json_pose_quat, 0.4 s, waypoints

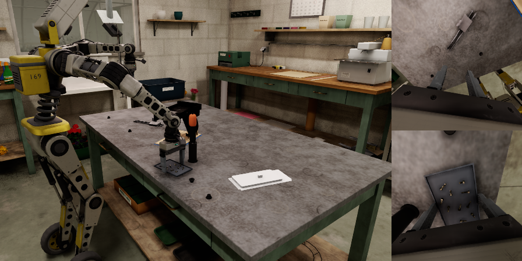R 278 -605 784, 1 0 -100, -100 -5 -1, 96. L 529 98 1037, 0 0 -100, -73 -68 0, 45. Base. Camera -450 -1496 1336, 66 68 -32, 72 -70 0
{"right": {"position": [0.278, -0.605, 0.784], "rotation": [0.003, -0.725, 0.689, -0.003], "gripper": 0.096}, "left": {"position": [0.529, 0.098, 1.037], "rotation": [0.000, -0.916, 0.401, 0.001], "gripper": 0.045}, "base": [0.000, 0.000, 0.000]}

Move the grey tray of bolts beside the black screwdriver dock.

{"right": {"position": [0.278, -0.605, 0.777], "gripper": 0.086}, "left": {"position": [0.529, 0.099, 1.037]}}
